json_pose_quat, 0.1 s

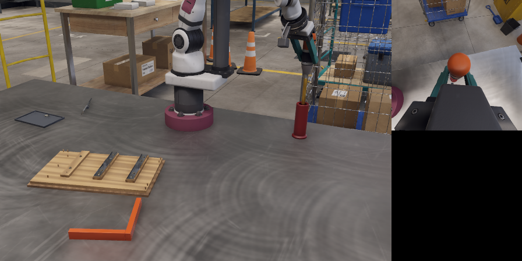R -37 379 1017, -58 20 -79, 31 95 1, 34. Camera 1176 582 1318, -82 -39 -41, -42 91 -1
{"arm": {"position": [-0.037, 0.379, 1.017], "rotation": [0.317, -0.150, -0.935, -0.054], "gripper": 0.034}}

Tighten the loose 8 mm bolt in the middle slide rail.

{"arm": {"position": [-0.033, 0.376, 1.055], "rotation": [0.316, -0.161, -0.934, -0.048], "gripper": 0.025}}
